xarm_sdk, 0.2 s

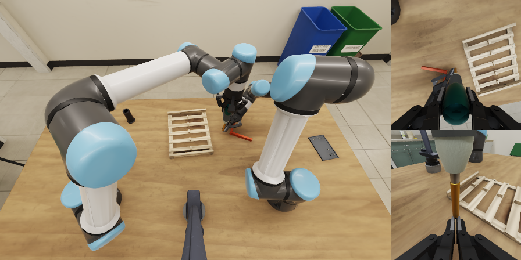R 411 -190 68, -62 61 -49, 70 71 -1, 2. L 394 -173 252, 0 1 -100, 24 97 1, 37. Camera -91 -2 850, 53 -2 -85, -3 -100 0
right.set_servo_cartesian([410.7, -190.1, 68.3, -178.8, -60.8, 134.2])
right.set_gripper_position(20)
left.set_servo_cartesian([393.7, -173.0, 252.4, 179.4, -0.3, 166.2])
left.set_gripper_position(368)

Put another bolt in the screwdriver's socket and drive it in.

right.set_servo_cartesian([410.8, -190.1, 68.2, -178.8, -61.5, 134.2])
right.set_gripper_position(170)
left.set_servo_cartesian([393.7, -173.0, 251.2, 179.3, -0.3, 166.2])
left.set_gripper_position(271)
